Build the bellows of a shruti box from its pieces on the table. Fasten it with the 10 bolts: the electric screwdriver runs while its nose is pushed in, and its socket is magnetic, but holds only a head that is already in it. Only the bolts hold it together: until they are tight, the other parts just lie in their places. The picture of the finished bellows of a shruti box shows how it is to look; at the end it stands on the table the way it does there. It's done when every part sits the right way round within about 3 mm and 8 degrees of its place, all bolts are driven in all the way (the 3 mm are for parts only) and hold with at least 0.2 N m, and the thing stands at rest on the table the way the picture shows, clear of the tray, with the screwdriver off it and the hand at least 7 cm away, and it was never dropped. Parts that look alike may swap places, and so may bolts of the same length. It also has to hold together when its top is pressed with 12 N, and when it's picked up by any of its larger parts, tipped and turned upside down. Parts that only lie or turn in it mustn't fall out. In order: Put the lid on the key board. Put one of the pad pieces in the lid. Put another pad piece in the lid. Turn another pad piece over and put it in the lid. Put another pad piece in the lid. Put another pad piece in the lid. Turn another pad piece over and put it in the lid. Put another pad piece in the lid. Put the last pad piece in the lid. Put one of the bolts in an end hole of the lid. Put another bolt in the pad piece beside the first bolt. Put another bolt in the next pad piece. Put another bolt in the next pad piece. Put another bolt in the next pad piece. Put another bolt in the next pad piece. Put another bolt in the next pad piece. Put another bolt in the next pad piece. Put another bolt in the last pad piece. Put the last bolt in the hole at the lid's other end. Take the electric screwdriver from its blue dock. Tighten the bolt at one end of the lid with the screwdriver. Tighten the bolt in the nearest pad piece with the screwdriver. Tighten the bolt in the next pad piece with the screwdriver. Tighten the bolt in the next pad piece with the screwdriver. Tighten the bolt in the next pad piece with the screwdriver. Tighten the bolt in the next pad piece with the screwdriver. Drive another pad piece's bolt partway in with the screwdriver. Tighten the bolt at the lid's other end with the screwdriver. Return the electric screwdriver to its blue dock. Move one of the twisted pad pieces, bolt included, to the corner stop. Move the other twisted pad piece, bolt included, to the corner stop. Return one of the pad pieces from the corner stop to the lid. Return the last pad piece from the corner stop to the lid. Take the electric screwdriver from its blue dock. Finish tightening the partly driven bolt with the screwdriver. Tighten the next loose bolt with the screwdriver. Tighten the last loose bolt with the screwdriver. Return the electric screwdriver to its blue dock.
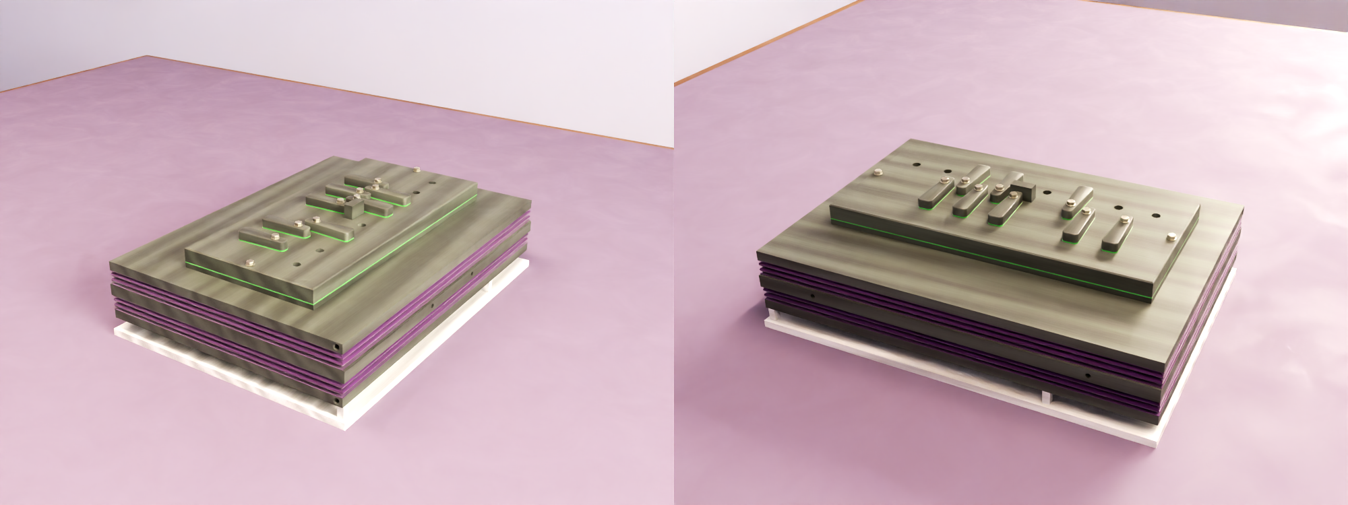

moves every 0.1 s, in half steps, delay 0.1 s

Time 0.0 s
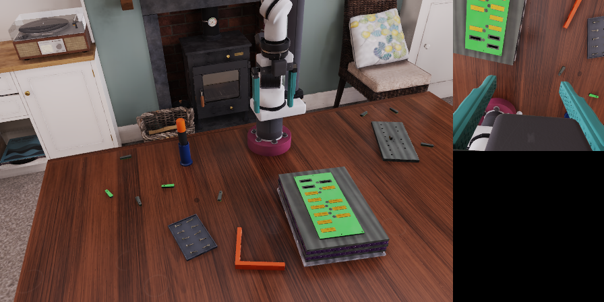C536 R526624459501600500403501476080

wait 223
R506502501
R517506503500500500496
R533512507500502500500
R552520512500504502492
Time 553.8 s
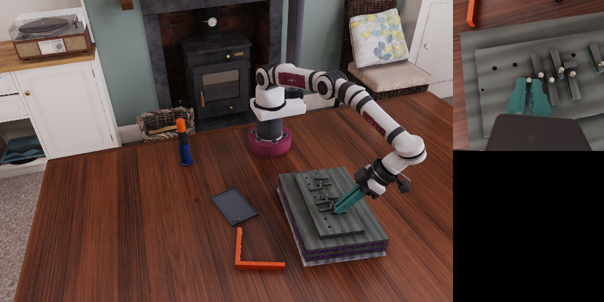C536 R567689429443582506514503599006

R500500500500500500515
R500500500500500500506
hold
hold
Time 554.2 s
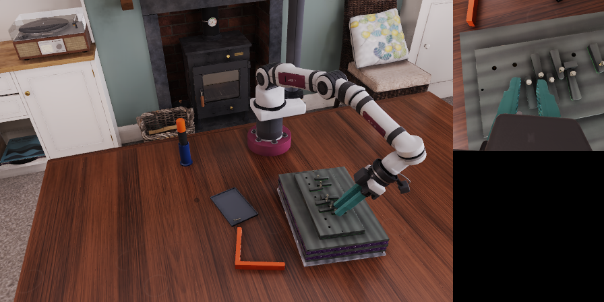C536 R566689429443582506514503599017

hold
hold
hold
R502496500
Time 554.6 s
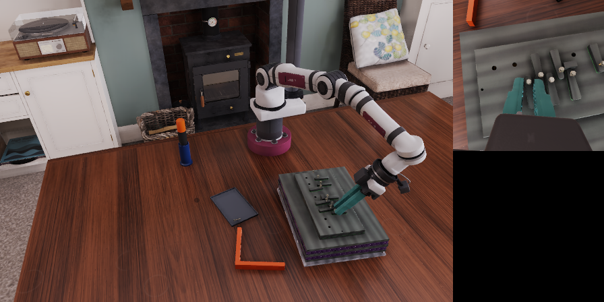C536 R567689429443582506514503599012

R506490501
R508480501
R506474501
R506476501
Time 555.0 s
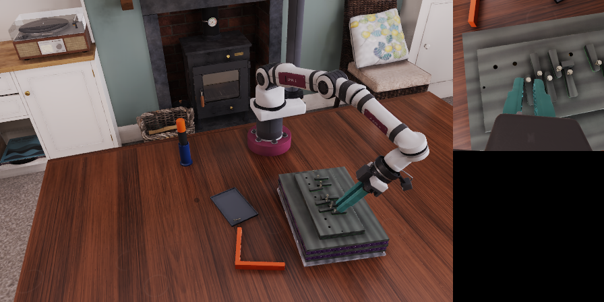C536 R568685429443582506514503599012

R504482499
hold
hold
hold
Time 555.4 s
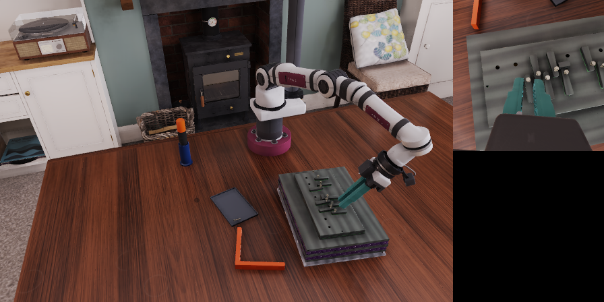C536 R569683429443582506514503599012

hold
hold
hold
hold
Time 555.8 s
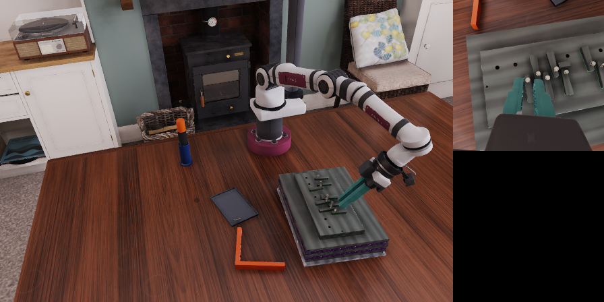C536 R568683429443582506514503599012

hold
hold
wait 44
R498500500502500500500
R492498501506500497500
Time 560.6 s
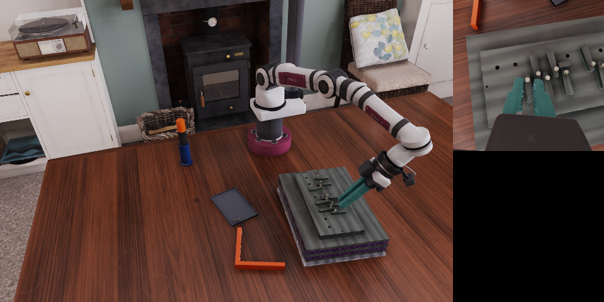C536 R568683429443582506514502599012

R482494503509500495500
R463490508518502487500
R443486513529502479500
R428484519538504468500
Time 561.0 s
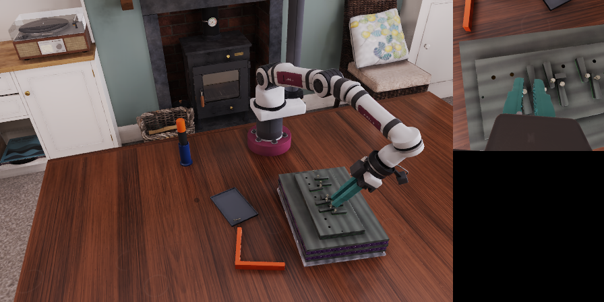C536 R561681431451585518514487598012

R419482525542504459500
R411486528541504451500
R409492528536504444500
R413500528527504437500
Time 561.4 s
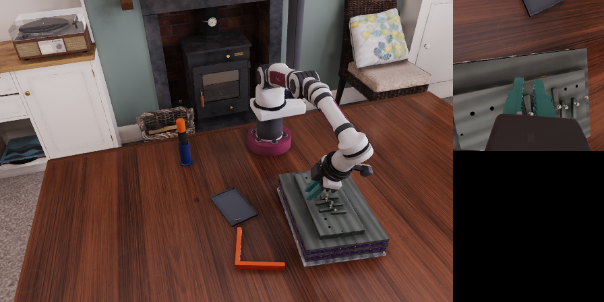C536 R540678436490588547503453588012

R417508529518506432500
R419520529508508432500
R421530524499508431500
R422542518488510435500
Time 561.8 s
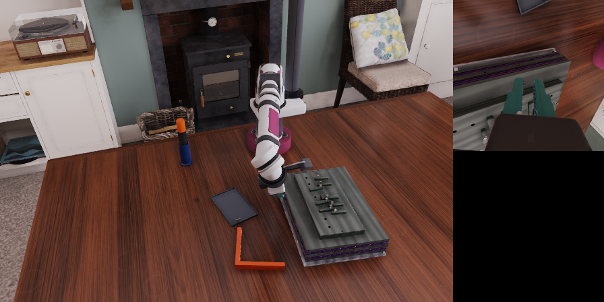C536 R525682441531581550485452587012

R423550514481512440500
R425554512473514445500
R427556509468514452500
R430558507468514461500
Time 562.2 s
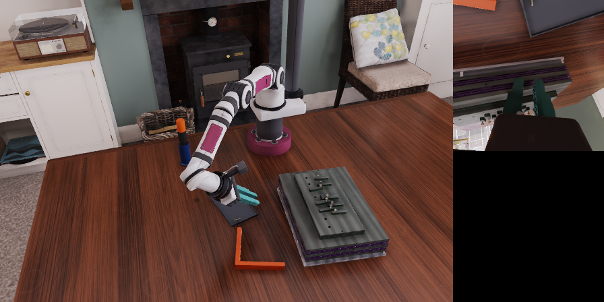C536 R508694444568566531478478595012

R438556504469514468500
R452548503476512477500
R466538503484508486500
R482528503491504495500
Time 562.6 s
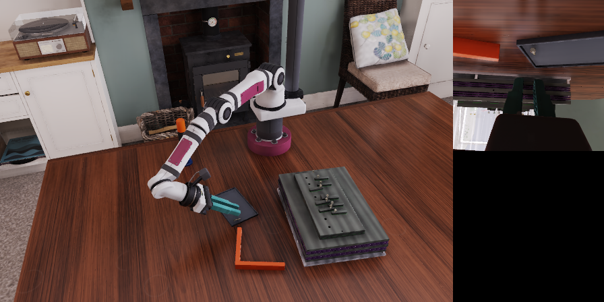C536 R498704445582556513484499599012

R494516501
R500508500
hold
R500500500500500500500
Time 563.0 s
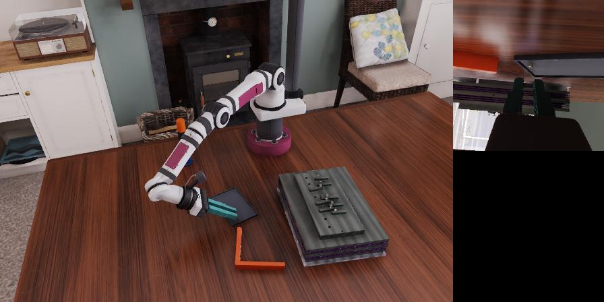C536 R497706445582556512485501599012

R500500500
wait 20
R500504500500498500500
R500510502
R502514502500496500500
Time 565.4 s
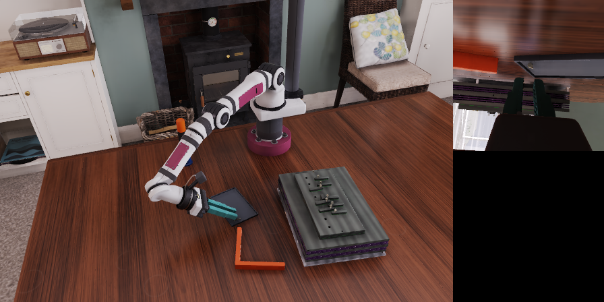C536 R497707445582556513484501599012

R502516502
R500514502500498500500
R500512502500498500500
R500508500
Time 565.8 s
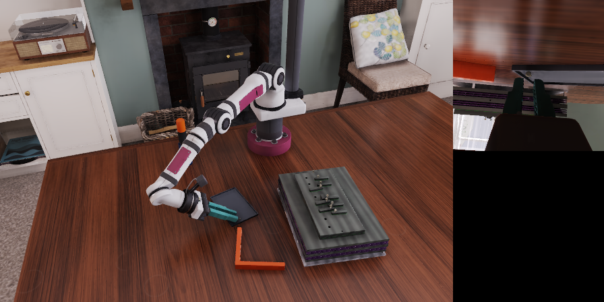C536 R497710446582556514482501598012

R502504500500500500497
hold
R500500502
R498500502
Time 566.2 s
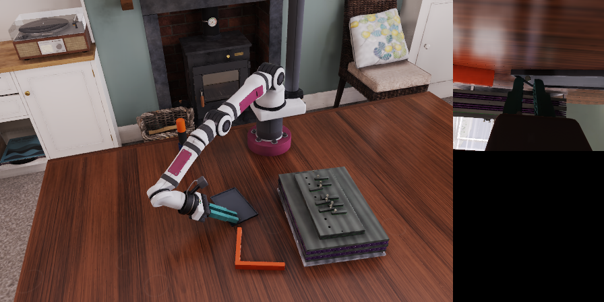C536 R497711446582556514482501598008

hold
R498500502
hold
R500502502
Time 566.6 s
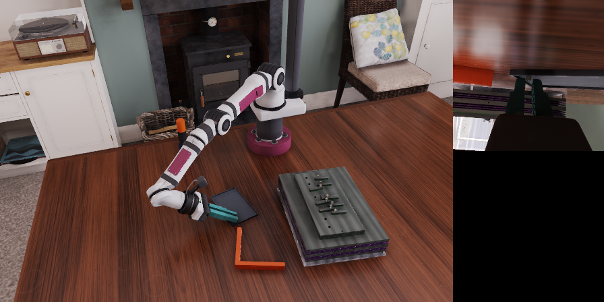C536 R497711446582556514482501598008

R500504502
R500506500
hold
R500504500
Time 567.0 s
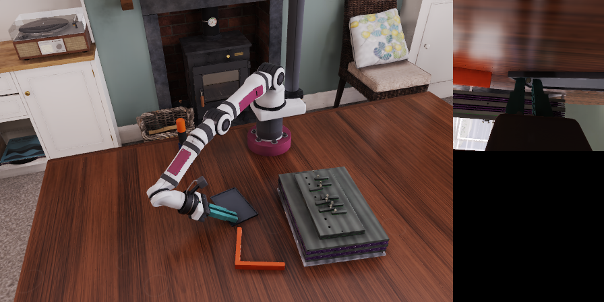C536 R497712446582556514482501598008

R500504500500500500492
hold
hold
hold
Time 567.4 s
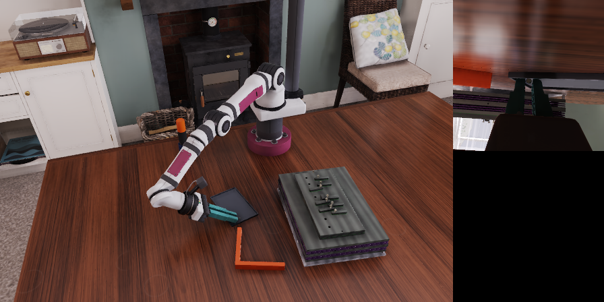C536 R497712446582555514482501598006

hold
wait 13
R500502500
R500494500
R504484499501498504500
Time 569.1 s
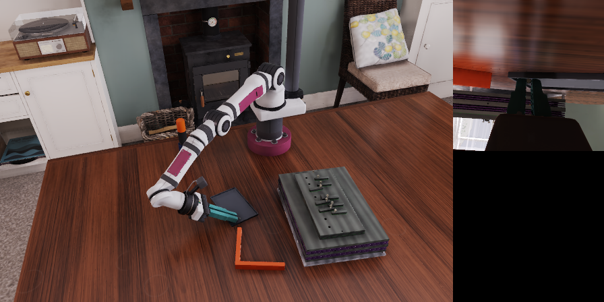C536 R497711446582556514482501598006

R510470496503494508500
R519458493506490515500
R531446489510484525500
R538438484511478533500
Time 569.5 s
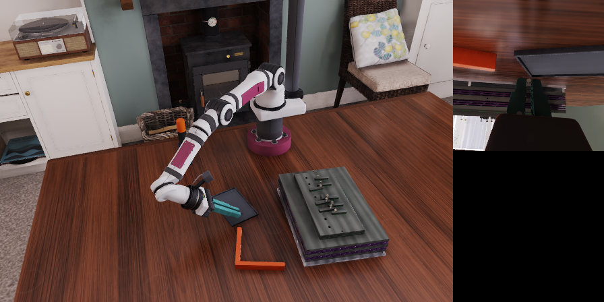C536 R502701444571566525474492596006

R545436475512474541500
R550438468509474545500
R557440465503474548500
R563444464499474549500
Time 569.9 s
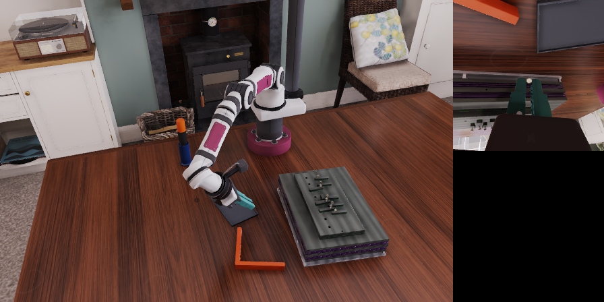C536 R514688438537584539461476589006

R565450466491472548500
R567458465485472547500
R573466462477472546500
R577474460470472543500
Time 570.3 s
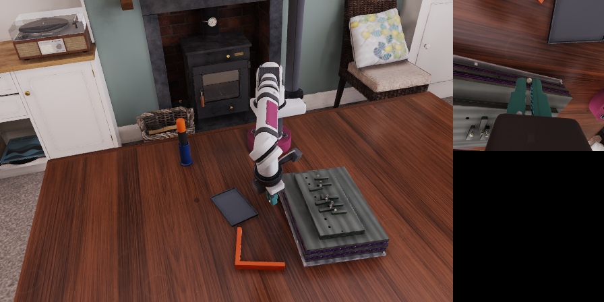C536 R527680431501594533453471584006

R582478457465470536500
R588484456460468530500
R594498455455468523500
R596512457454468515500
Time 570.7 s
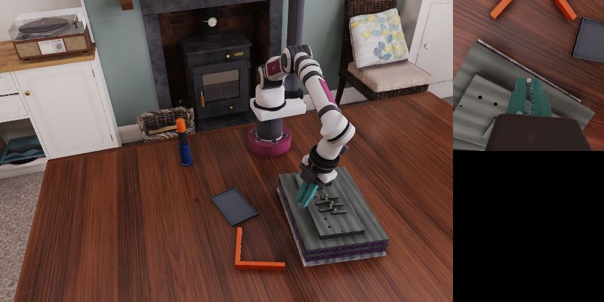C536 R546677421473596502440482578006

R593518459455466507500
R584520467458468501500
R569524477467474497500
R550528486477482495500
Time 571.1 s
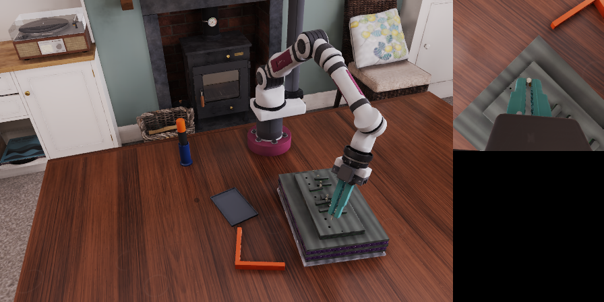C536 R564681414473591467424501565006

R529528493489490496500
R512526498496494499500
R500520502
R498512502
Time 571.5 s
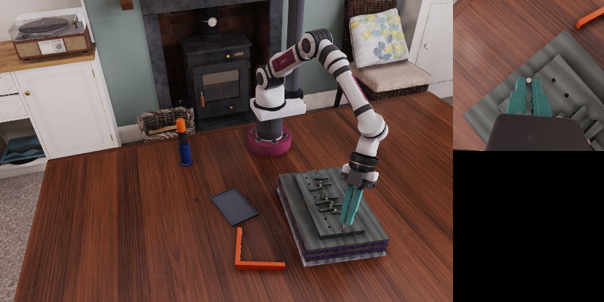C536 R568686414476589461421506561006

R498506500
R498502500
hold
hold
hold
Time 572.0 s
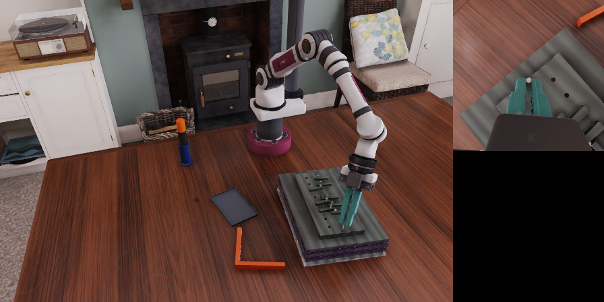C536 R568687414476589461421506561006

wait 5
R500502500
R500504500
R500506500
R500508500
R498508500
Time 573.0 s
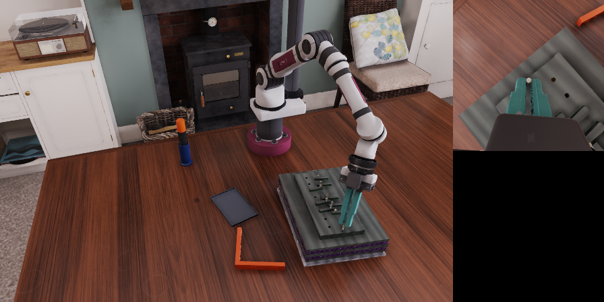C536 R568688414476589461421506561006

R498506500
R500506500
R500506500
R500504500
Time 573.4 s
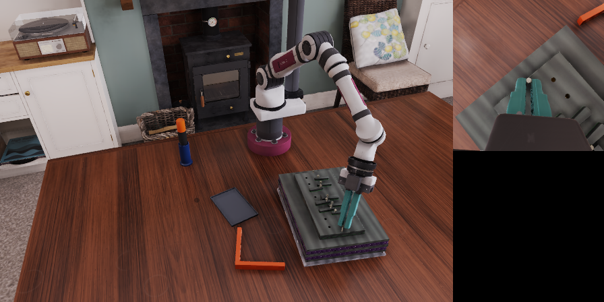C536 R568690414476589461421506561006

hold
hold
hold
hold
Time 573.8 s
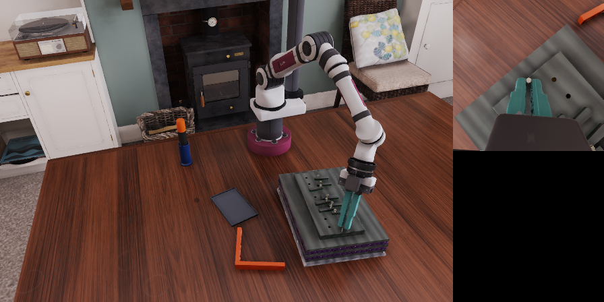C536 R568690414476589461421506561006

hold
hold
hold
R500502498
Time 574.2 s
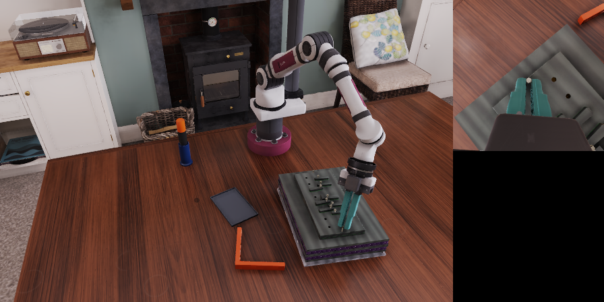C536 R568690414476589461421506561006

hold
R498504500
R500506500
hold
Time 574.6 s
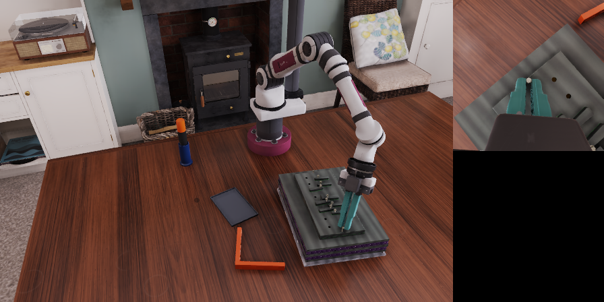C536 R568691414476589461421506561006

R500504500
hold
R500502500500500500514
R500500500500500500506
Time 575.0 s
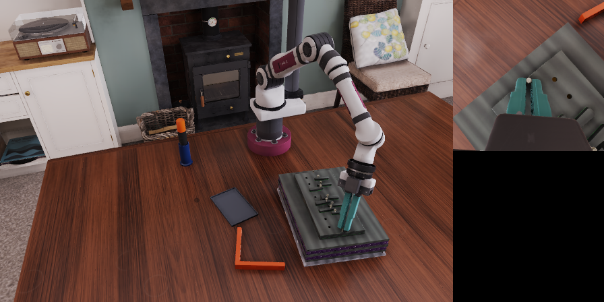C536 R568691414476589461421506561006

hold
hold
hold
R500496500
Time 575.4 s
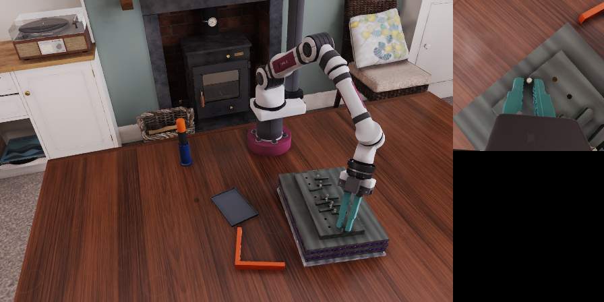C536 R568691414476589461421506561012

R502492502
R503482504
R503472506
R503472506
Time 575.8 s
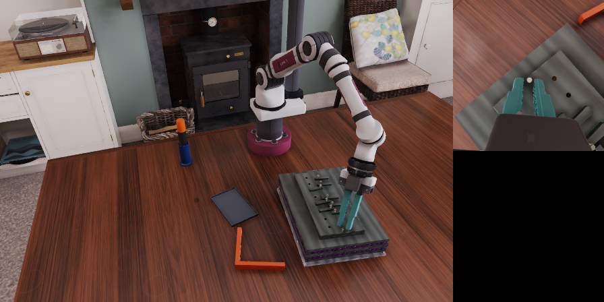C536 R568688414476589461421506561012

R503480506
R502490502
R502496500
hold
